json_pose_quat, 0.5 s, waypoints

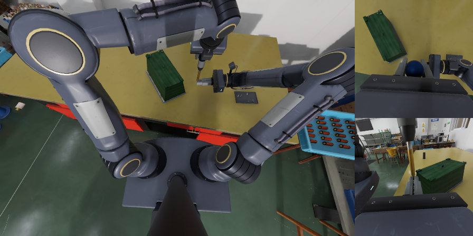R 452 -90 970, 0 99 -15, 100 0 0, 2. L 461 -80 1119, 48 0 -88, 0 -100 0, 35. Base. Camera 31 2 1470, 39 2 -92, 5 -100 0
{"right": {"position": [0.452, -0.090, 0.970], "rotation": [0.461, -0.537, -0.535, -0.461], "gripper": 0.002}, "left": {"position": [0.461, -0.080, 1.119], "rotation": [0.001, 0.968, -0.001, 0.250], "gripper": 0.035}, "base": [0.000, 0.000, 0.000]}

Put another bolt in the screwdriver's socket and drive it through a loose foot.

{"right": {"position": [0.452, -0.090, 0.971], "gripper": 0.000}, "left": {"position": [0.461, -0.079, 1.116], "gripper": 0.000}}
